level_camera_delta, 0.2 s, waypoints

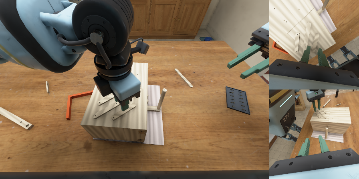R 275 196 227, -78 57 -27, -33 -1 94, 31. L -38 273 172, 0 100 0, 57 0 -82, 26. Base. Camera 494, 0 78 62, 100 0 0

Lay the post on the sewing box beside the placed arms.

R500500500 L475503502500506500503
